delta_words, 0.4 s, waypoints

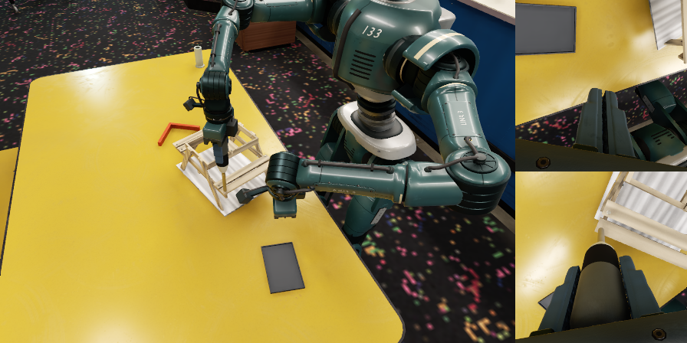R -97 623 700, -1 100 0, 24 0 97, 36. L 61 631 532, 6 91 42, -3 -42 91, 2. Base. Camera 885, 0 70 71, 100 0 0

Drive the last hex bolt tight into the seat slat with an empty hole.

R down 3 tipaway 0 close 36 L left 5 up 36 near 3 tipaway 1 ccw 28 tipright 15 close 1 B500500500
